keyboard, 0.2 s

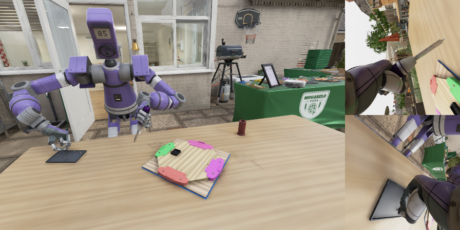R -560 435 667, 41 72 -57, 52 33 79, 0, tips 17 39 106, 19 50 107, 7 44 66, -10 42 59. L -102 296 657, 70 39 -60, 58 20 79, 0, tips 35 -64 102, 20 -37 69, 5 -35 68, -9 -32 63. Base. Camera 464, -1 36 93, 100 3 0

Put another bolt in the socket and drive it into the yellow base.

L> d47 r5 w14 i1 q4 l4
